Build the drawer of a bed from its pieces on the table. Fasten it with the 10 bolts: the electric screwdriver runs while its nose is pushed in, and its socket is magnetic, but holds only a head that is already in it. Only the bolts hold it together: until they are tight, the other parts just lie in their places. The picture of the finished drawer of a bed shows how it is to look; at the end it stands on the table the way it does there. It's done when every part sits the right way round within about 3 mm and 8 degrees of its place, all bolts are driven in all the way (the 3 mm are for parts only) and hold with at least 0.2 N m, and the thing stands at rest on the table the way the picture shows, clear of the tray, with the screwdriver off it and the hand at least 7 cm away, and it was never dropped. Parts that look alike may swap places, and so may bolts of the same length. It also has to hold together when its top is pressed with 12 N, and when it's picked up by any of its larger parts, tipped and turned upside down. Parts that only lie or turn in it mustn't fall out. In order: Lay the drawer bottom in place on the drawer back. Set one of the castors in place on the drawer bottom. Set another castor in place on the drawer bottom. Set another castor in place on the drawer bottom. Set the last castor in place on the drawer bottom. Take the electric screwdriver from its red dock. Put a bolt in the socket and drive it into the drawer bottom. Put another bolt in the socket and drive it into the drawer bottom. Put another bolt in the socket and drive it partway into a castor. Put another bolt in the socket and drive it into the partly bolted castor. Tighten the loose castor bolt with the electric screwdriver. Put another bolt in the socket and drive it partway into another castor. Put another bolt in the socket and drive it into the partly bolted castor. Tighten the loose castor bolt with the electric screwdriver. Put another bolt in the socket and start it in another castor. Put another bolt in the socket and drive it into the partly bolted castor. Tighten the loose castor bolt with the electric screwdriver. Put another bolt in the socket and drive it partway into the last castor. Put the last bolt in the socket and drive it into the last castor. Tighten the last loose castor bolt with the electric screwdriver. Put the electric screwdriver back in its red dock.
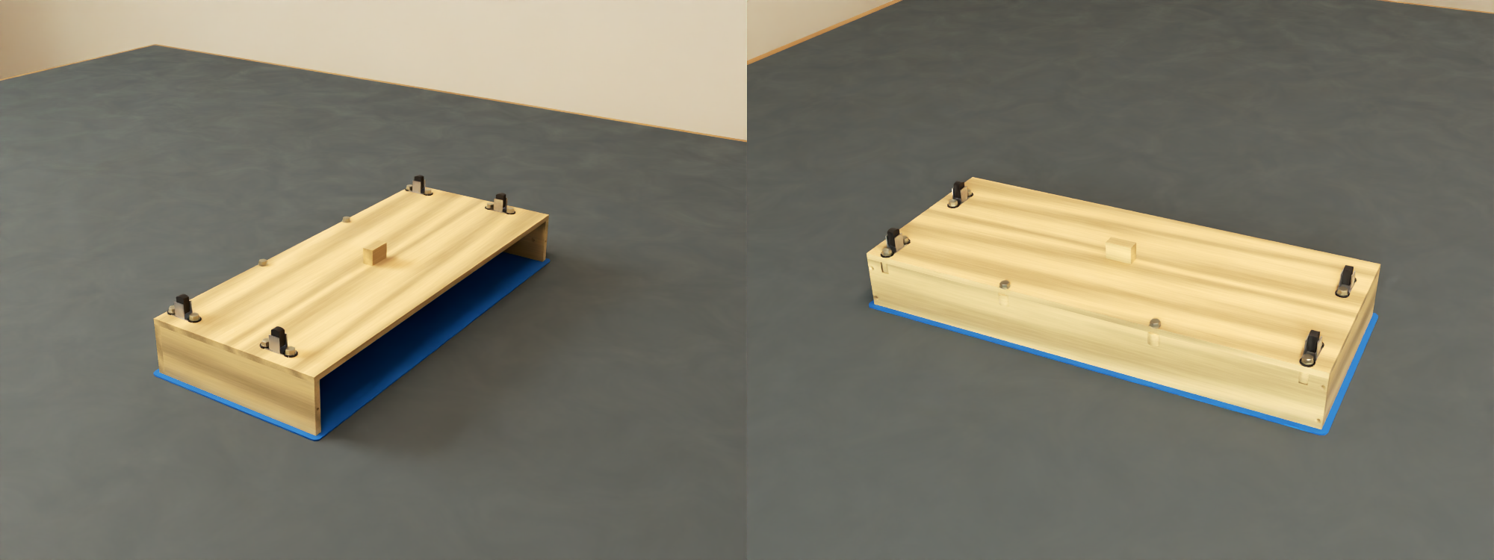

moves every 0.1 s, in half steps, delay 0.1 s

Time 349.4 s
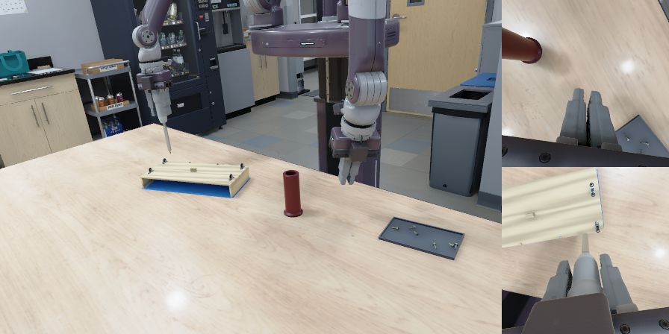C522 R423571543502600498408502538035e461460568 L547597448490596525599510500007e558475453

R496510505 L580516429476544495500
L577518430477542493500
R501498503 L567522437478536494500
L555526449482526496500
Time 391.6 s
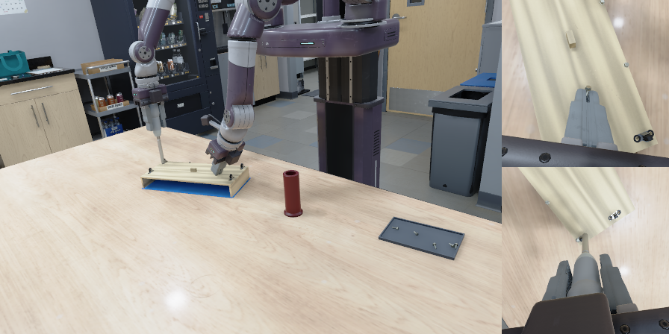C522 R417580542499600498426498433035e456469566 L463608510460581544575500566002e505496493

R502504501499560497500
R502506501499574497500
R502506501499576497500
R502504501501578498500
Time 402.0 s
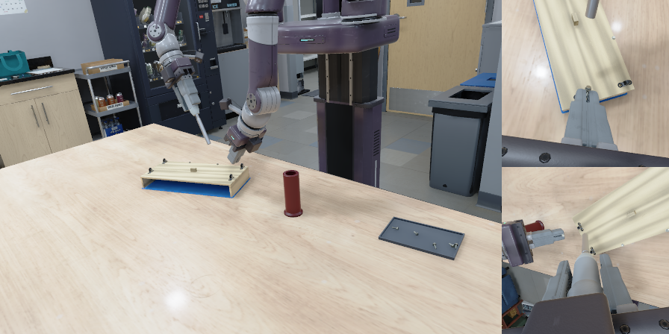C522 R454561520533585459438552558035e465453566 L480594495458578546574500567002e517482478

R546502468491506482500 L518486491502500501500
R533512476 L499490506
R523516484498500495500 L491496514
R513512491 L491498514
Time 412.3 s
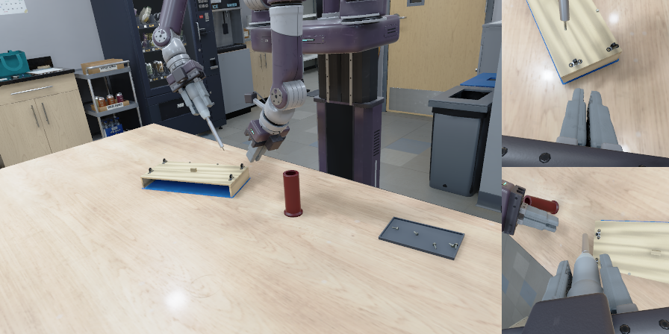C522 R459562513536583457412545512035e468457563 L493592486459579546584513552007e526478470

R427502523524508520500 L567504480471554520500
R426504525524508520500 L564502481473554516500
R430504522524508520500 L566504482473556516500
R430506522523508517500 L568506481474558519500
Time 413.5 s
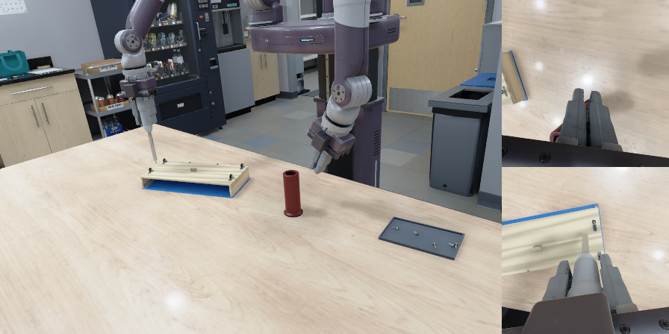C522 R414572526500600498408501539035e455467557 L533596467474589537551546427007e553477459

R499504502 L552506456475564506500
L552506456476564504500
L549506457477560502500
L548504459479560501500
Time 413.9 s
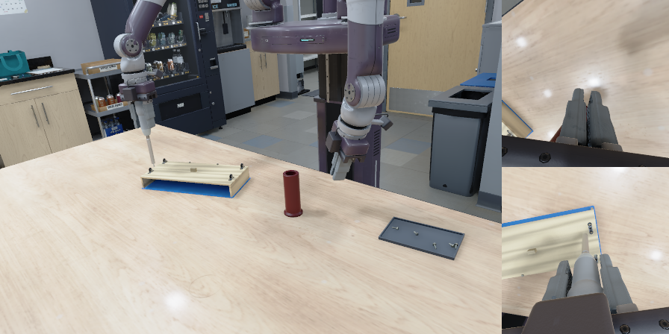C522 R413574526500600499408500539035e455469557 L544598458484594531508532406007e558477457

L546502458479562501500
L546500458482564500500
L544502459482564500500
L544504459482562500500
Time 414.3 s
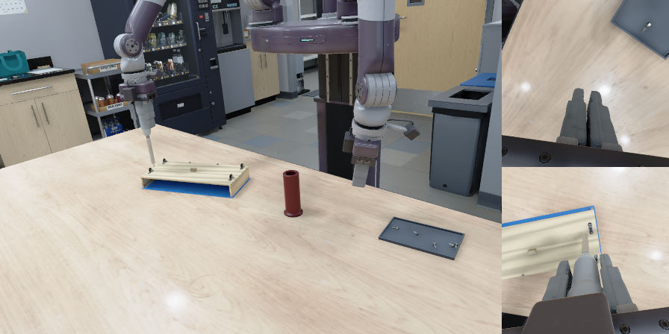C522 R413574526500600499408500539035e455469557 L554599448494597522463519409007e562477456

L546506458482562500500
L547506456483564503500
L545504455483562503500
L545506457483556503500
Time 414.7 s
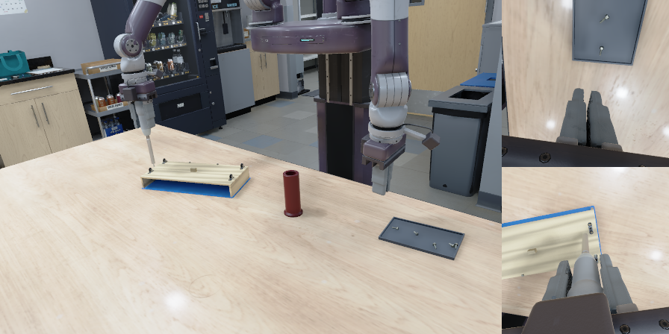C522 R413574526500600499408500539035e455469557 L564600439500599511425507435007e567478455

L542516462486546502500
L541526469490536502500
L533534478494522499500
L523534484496508498500
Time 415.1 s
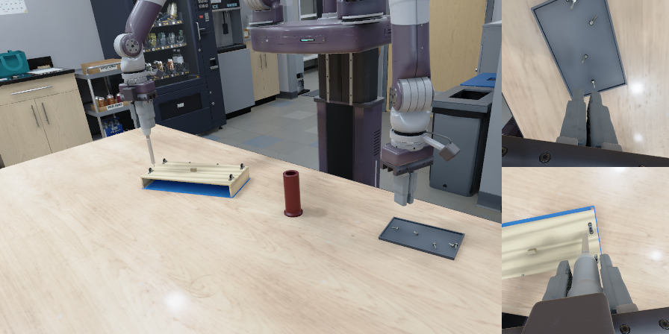C522 R413574526500600498408500539035e455469557 L573604430500600502406500465007e574482454

L515526492
L509516495
L505506498
L502500501
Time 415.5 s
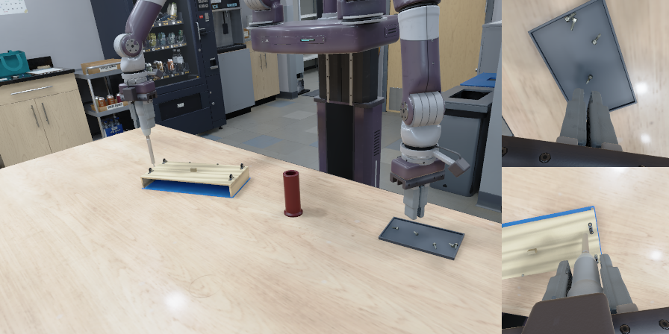C522 R413574526500600499408500539035e455469557 L576611427500600501405501469007e576489453

hold
hold
hold
hold
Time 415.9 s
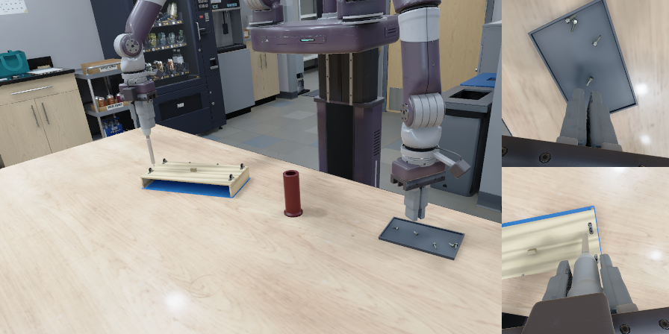C522 R413574526500600499408500539035e455469557 L577611427501600500405501469007e576489453

hold
hold
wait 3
L499500502499502502500
L498506504
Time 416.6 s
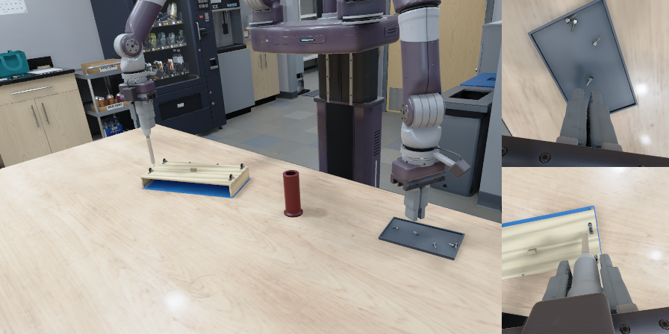C522 R413574526500600499408500539035e455469557 L576611427500600500405501469007e576489453

L498514504498502499500
L497522505
L497524505499502502500
L498520504
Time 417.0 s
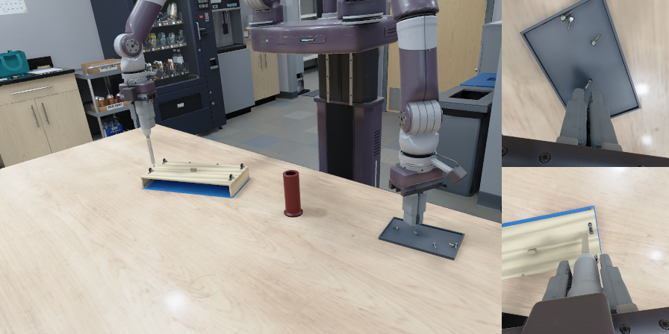C522 R413574526500600499408500539035e455469557 L576615428500600500404500470007e576492453

L501512503500502500500
L502510501
L500508500
L499506502
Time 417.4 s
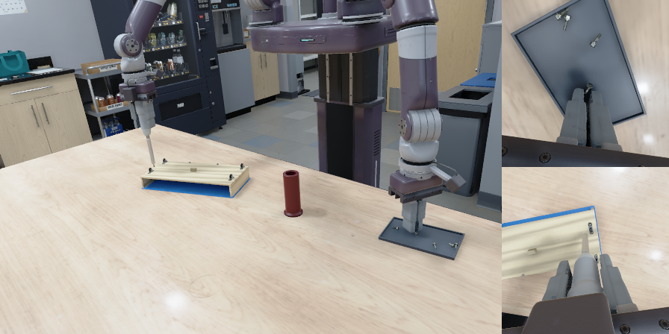C522 R413574526500600499408500539035e455469557 L576619428500600500404500472007e576496454

L500502500
hold
hold
hold
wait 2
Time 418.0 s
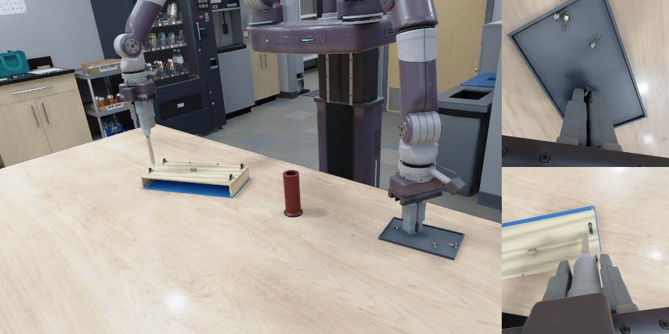C522 R413574526500600499408500539035e455469557 L576620428500600500404500472007e576497454

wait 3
L501498503
L500500504
hold
L501500503
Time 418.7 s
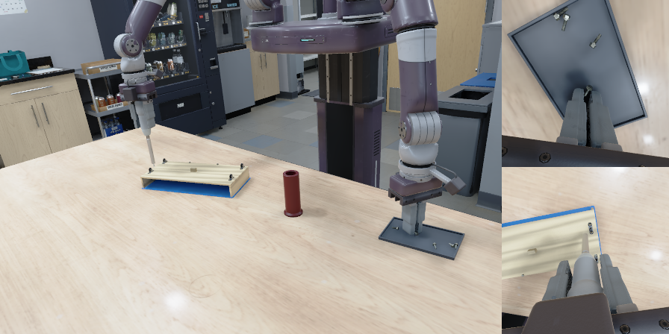C522 R413574526500600499408500539035e455469557 L576620428500600500404500472007e576498454

hold
hold
hold
hold
hold
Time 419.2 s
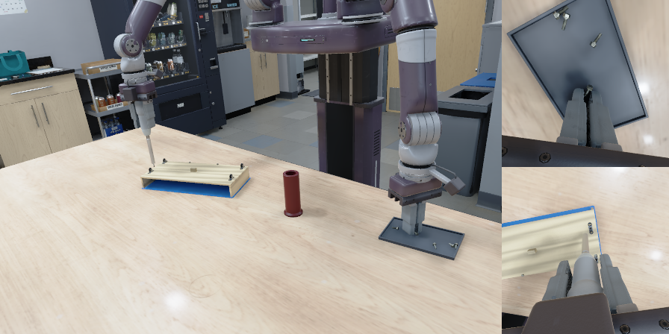C522 R413574526500600499408500539035e455469557 L576620428500600500404500472007e576498454

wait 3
L499500502500500500493
hold
hold
L502500501500500500504
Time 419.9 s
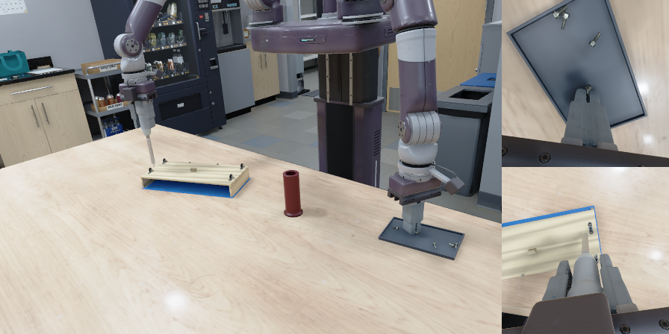C522 R413574526500600499408500539035e455469557 L576620428500600500404500472002e576497454

hold
hold
hold
hold
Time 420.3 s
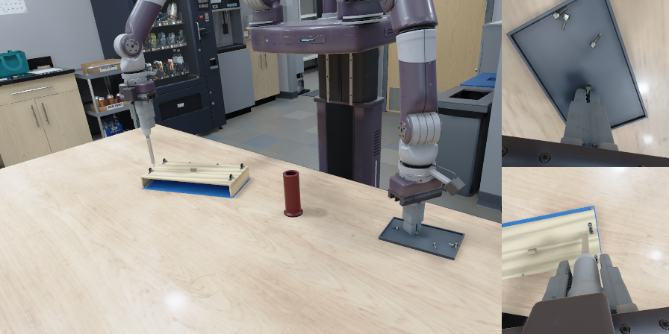C522 R413574526500600499408500539035e455469557 L576620428500600500404500472003e576498454

hold
hold
hold
hold
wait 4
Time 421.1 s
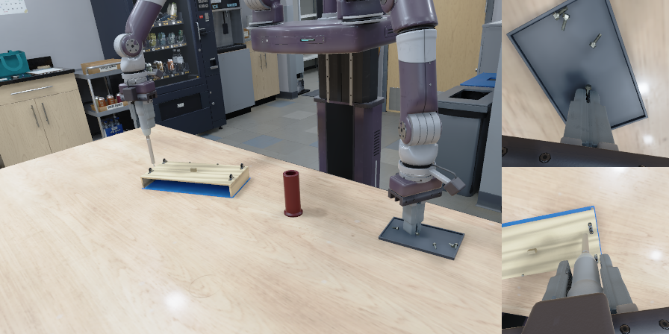C522 R413574526500600499408500539035e455469557 L576620428500600500404500472003e576498454

hold
hold
hold
hold
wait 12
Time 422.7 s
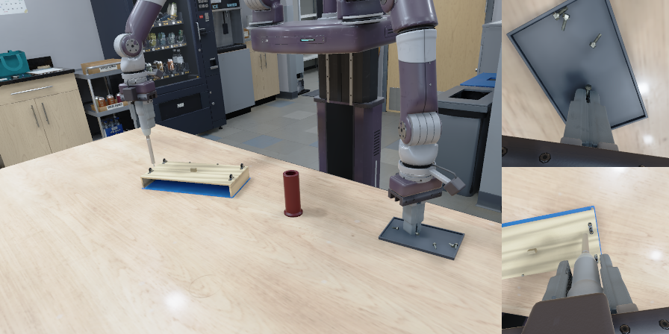C522 R413574526500600499408500539035e455469557 L576620428500600500404500472003e576498454

hold
hold
hold
hold
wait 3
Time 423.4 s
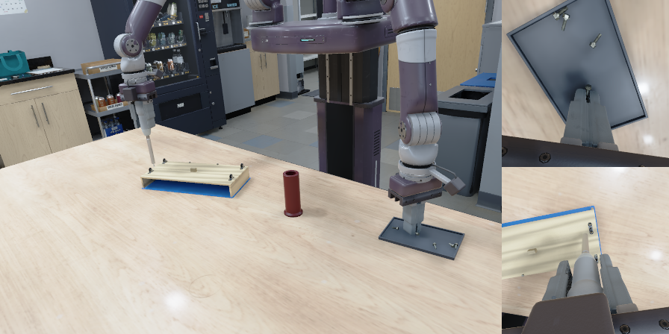C522 R413574526500600499408500539035e455469557 L576620428500600500404500472003e576498454

hold
hold
hold
hold
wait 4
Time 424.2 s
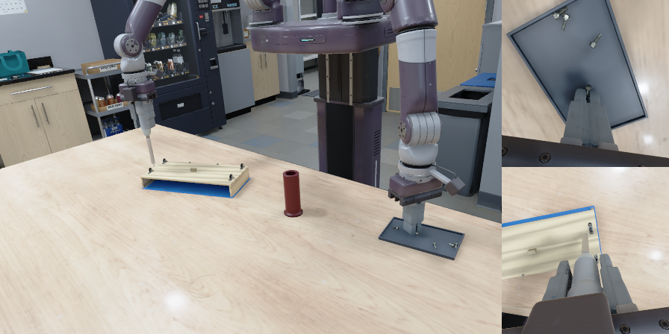C522 R413574526500600499408500539035e455469557 L576620428500600500404500472003e576498454

hold
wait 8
L499498502500500500497
hold
hold
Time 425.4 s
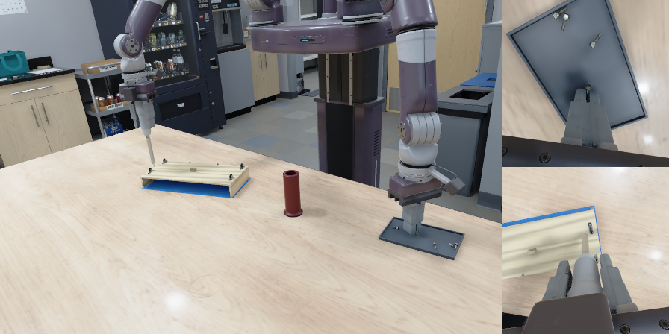C522 R413574526500600499408500539035e455469557 L576620428500600500404500472002e576498454

L501498503500500500508
hold
L501496503
L501494503
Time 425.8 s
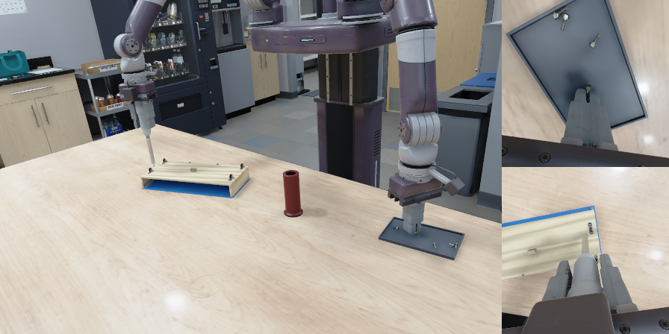C522 R413574526500600499408500539035e455469557 L576620428500600500404500472002e576498454

L501494503
hold
hold
hold
hold
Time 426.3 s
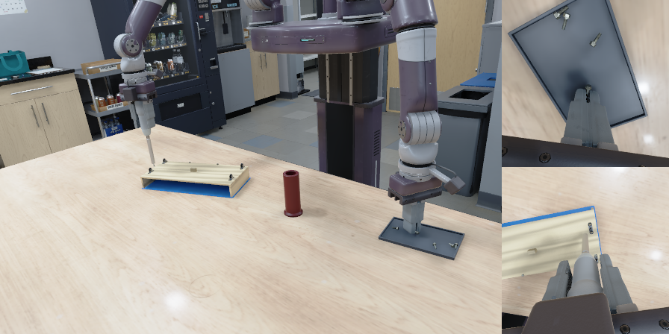C522 R413574526500600499408500539035e455469557 L576619428500600500404500472002e576497454

hold
L501498503500500500490
hold
hold
hold
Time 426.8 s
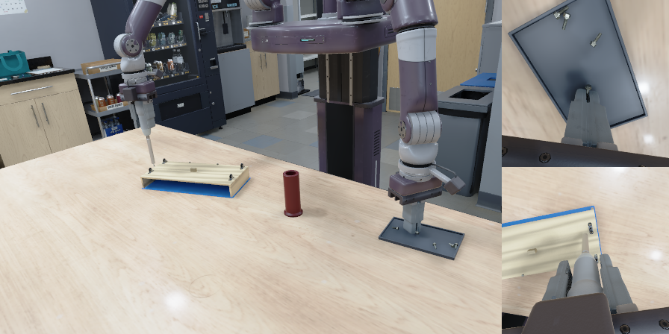C522 R413574526500600499408500539035e455469557 L576620428500600500404500472002e576497454

hold
hold
hold
hold
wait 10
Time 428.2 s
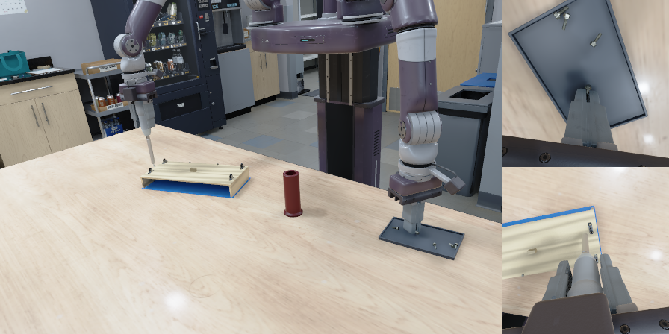C522 R413574526500600499408500539035e455469557 L576620428500600500404500472002e576497454

hold
hold
hold
hold
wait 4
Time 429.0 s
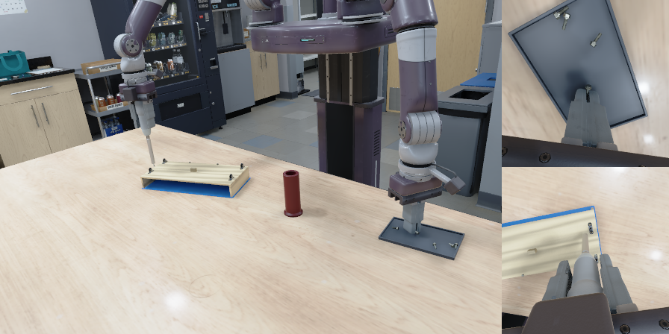C522 R413574526500600499408500539035e455469557 L576620428500600500404500472002e576497454

hold
hold
hold
hold
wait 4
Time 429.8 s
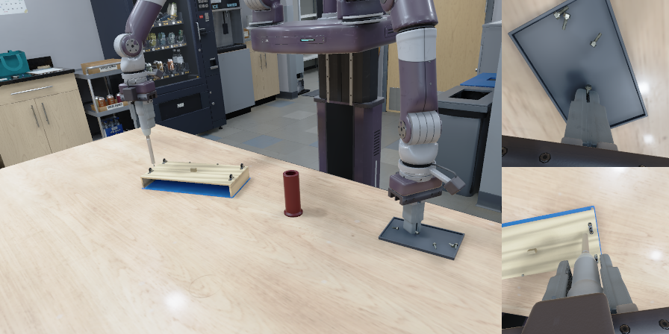C522 R413574526500600499408500539035e455469557 L576620428500600500404500472002e576497454

hold
hold
hold
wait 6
L502494501
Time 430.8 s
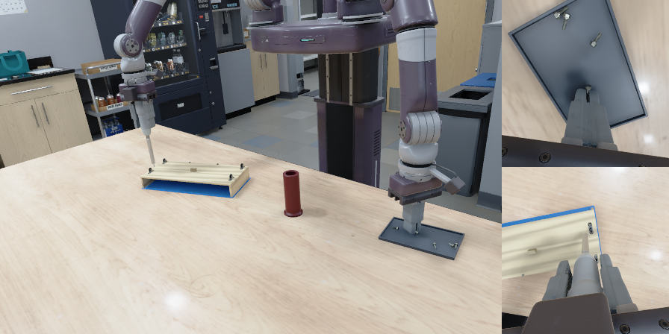C522 R413574526500600499408500539035e455469557 L576620428500600500404500472002e576497454

L500486500
L499476502
L496464503
L494452508
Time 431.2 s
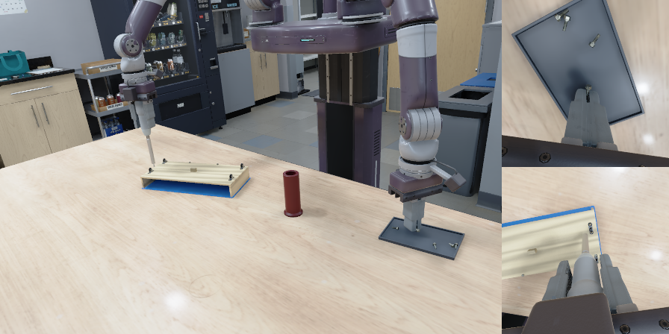C522 R413574526500600499408500539035e455469557 L576617428500600500404500472002e576495454

L489440515502498501500
L479438521502490501500
L468448531506478501500
L459464540511466501500
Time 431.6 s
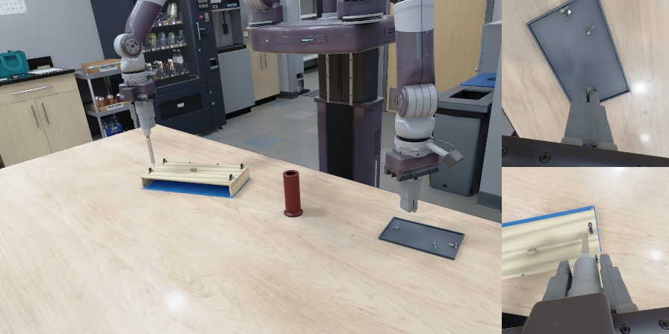C522 R413574526500600499408500539035e455469557 L573605430500600500405500468002e574482454

L450480545513452500500
L447492548516442499500
L450496550518440500500
L453498549517438501500
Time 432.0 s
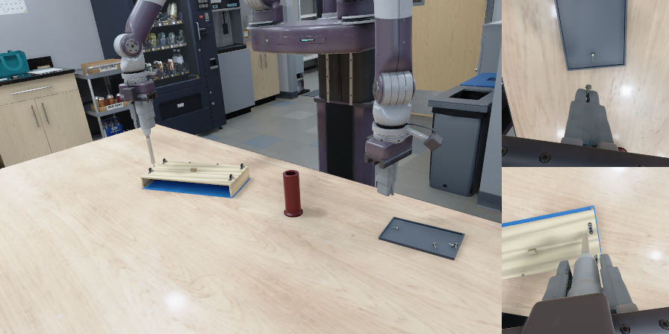C522 R413574526500600499408500539035e455469557 L563600439499600509422505438002e566477456

L454500551517436501500
L450498554518434500500
L447496557519434498500
L447494557520436496500
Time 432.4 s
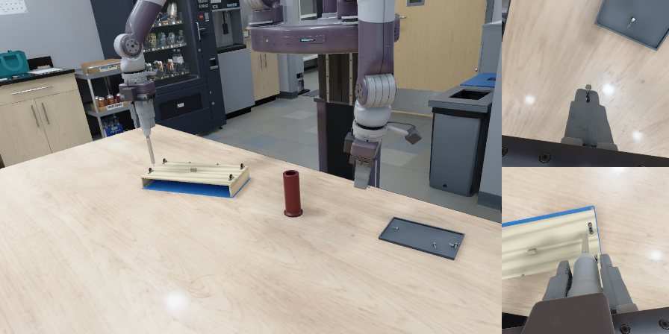C522 R413574526500600499408500539035e455469557 L552600450493598519459515410002e560477457

L449494553518438495500
L449496551519438493500
L448498555519438489500
L445498556518438486500
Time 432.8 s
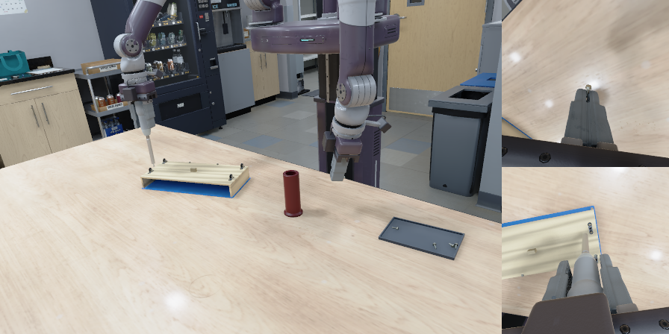C522 R413574526500600499408500539035e455469557 L540599461487595528506528404002e553477459

L440498558517436483500
L434498555517436483500
L430498551517436483500
L428498546516438485500
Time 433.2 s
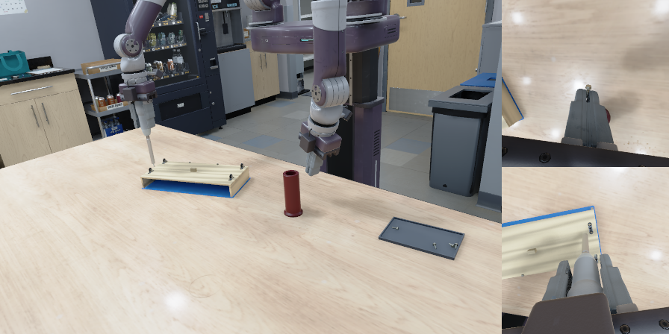C522 R413574526500600499408500539035e455469557 L527599473485593532553535423002e542477464

L425500542518440486500
L420500538517440488500
L420500538519438489500
L420498538519436487500
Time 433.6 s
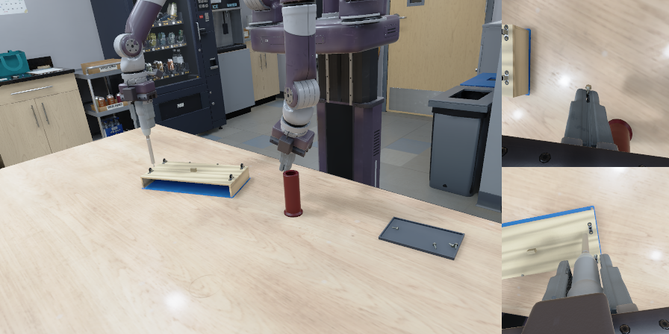C522 R413574526500600499408500539035e455468557 L511599482481591536585534459002e529478471

L424496539522436486500
L427494538523438489500
L428496537523440489500
L430498536526444488500
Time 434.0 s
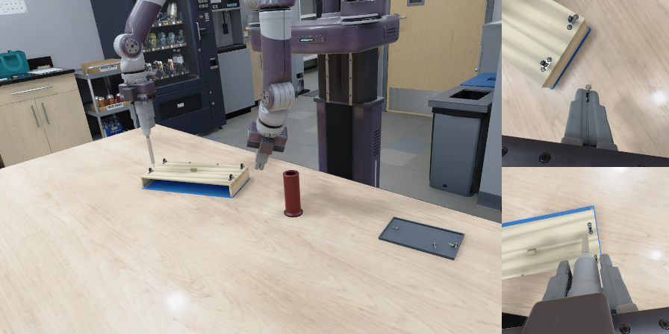C522 R413574526500600499408500539035e455468557 L494599491473588539596526508002e520480478

R501496503 L427496539528442487500
R497496505 L424496539527444489500
R494500508 L429500539524454491500
R493502510 L436504538520466494500
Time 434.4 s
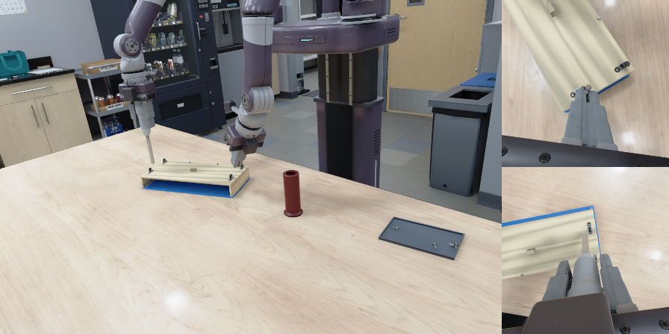C522 R413574527500600498408500539035e455468557 L478599499465584542585509551002e513483484

R494504508 L447512537512478497500
R495506506 L460520534505488498500
R498504504 L473522525
R502500501 L483520517
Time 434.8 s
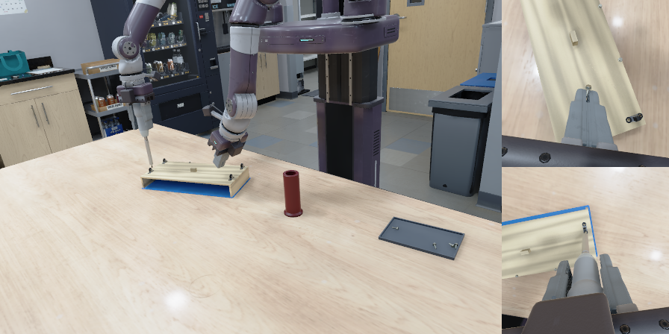C522 R411576528500600498408500539035e453470558 L465602507461581544575500566002e507489491

L495516511
L500510504
hold
L502500501
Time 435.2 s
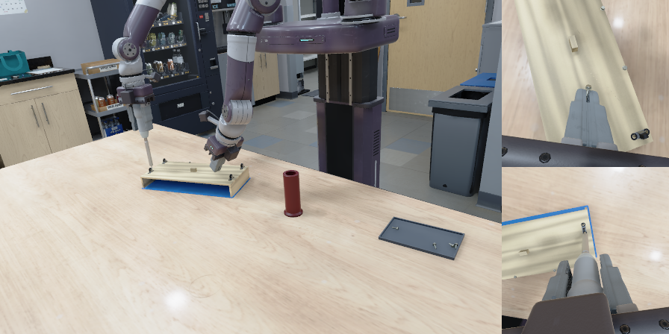C522 R411576529500600498408500539035e453471558 L463606509461581544574500567002e506493494

hold
hold
hold
hold
hold
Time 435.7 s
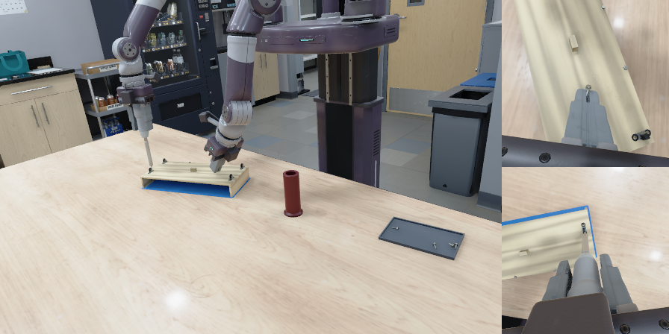C522 R411576528500600498408500539035e453471558 L463606509461581544574500567002e506493494

hold
hold
R503498499
R503500499
R503500499
